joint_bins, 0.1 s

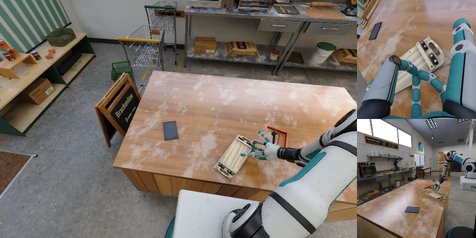R joints 44 55 106 69 57 22, 523 -171 69, 46 64 -61, -35 -50 -79, 4, tips 0 -9 131, 103 -33 137, 7 8 132, -7 9 132, -104 -34 136. Torso joints 720. Base. Camera 17 195 900, 61 9 -78, 15 -99 0

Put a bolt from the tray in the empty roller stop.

128 128 128 127 128 128 5 128 128 128 128 128 128 128 128 128 128 128 128 128 128 128 128 128 128 128
